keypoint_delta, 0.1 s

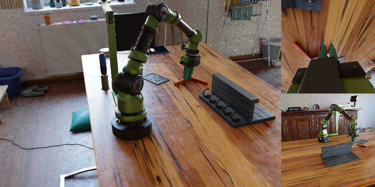R 219 605 1425, -13 99 6, -84 -8 -54, 13. Camera 1447, -2 44 90, 100 4 0

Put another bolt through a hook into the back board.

R487514516460484549462483546
